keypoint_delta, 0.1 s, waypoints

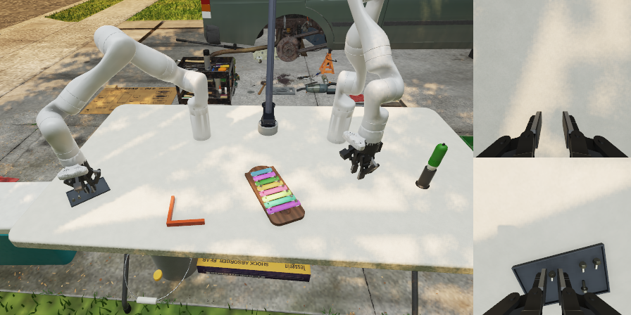R -596 745 772, -4 99 12, -94 1 -35, 15. L 415 679 755, 0 100 0, -33 0 95, 30. Camera 790, -2 62 78, 100 3 0

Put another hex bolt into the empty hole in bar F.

R501504500499501500498501500 L500500500
